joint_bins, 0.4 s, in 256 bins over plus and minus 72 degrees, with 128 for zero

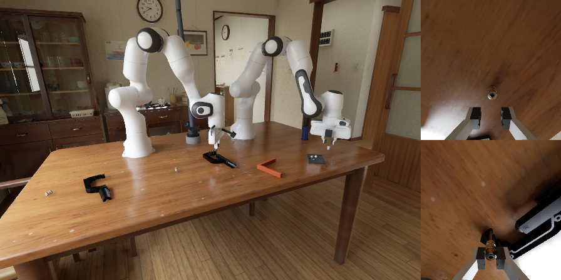R joints 35 20 21 143 -22 20 26, 293 40 820, 0 -1 -100, 77 -64 0, 13. L joints -21 27 -10 130 2 23 -91, 512 640 811, -3 6 -100, 87 50 0, 26. Camera 1354 -440 1218, -88 37 -30, 39 92 -3

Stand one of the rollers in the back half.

128 129 128 128 128 128 128 34 128 128 128 128 128 128 128 83
